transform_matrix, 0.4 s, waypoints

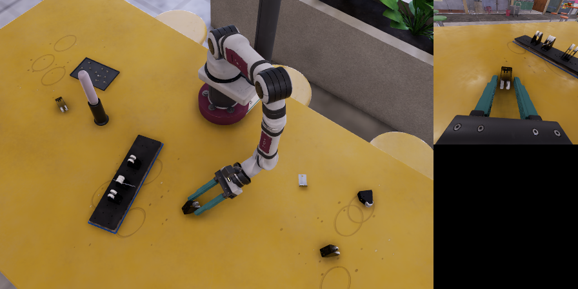R 345 164 779, 79 -40 -47, -45 -89 0, 36. Camera 673 495 1875, -41 -32 -85, -62 79 0
matrix: 0.416 -0.451 0.790 0.345 -0.213 -0.892 -0.398 0.164 0.884 -0.003 -0.467 0.779; gripper: 0.036

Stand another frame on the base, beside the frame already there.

matrix: 0.416 -0.450 0.790 0.345 -0.212 -0.893 -0.397 0.164 0.884 -0.003 -0.467 0.781; gripper: 0.000
